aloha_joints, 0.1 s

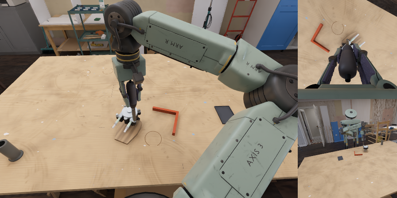R joints 57 108 -66 115 -63 103 -136, 611 39 217, 0 0 -100, -37 93 0, 31. Torso joints 582. Base. Camera 238 -3 557, 73 -3 -68, -4 -100 0
[0.991, 1.892, -1.148, 2.010, -1.093, 1.790, -2.380, 0.26, 0.582, 0.000, 0.000, 0.000]

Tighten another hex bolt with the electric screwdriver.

[0.991, 1.885, -1.158, 2.017, -1.101, 1.783, -2.379, 0.12, 0.582, 0.000, 0.000, 0.000]
